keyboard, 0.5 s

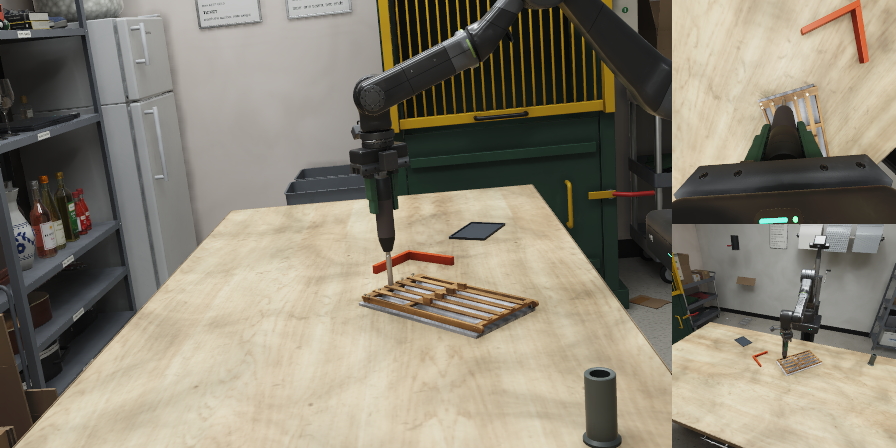R 58 359 1596, 0 100 -1, 88 0 48, 36. Base. Camera 1312, -3 24 97, 99 11 0

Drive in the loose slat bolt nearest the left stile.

> r4 w1 x10
